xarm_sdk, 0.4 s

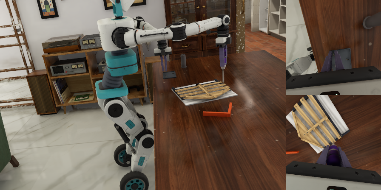R 625 -298 156, 0 0 -100, 71 71 0, 35. L 383 195 32, 0 0 -100, 97 -23 0, 12. Base. Camera -128 -1794 663, 14 92 -37, 97 -20 -13
right.set_servo_cartesian([624.7, -298.0, 156.2, -179.7, 0.0, 134.9])
right.set_gripper_position(234)
left.set_servo_cartesian([382.7, 195.4, 31.9, -180.0, 0.1, 76.5])
left.set_gripper_position(78)
base.move(0.0, 0.0, 0.0)

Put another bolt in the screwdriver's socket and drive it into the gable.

right.set_servo_cartesian([624.7, -296.9, 153.1, -179.8, 0.1, 134.9])
right.set_gripper_position(3)
left.set_servo_cartesian([382.5, 195.5, 32.0, -180.0, 0.1, 76.5])
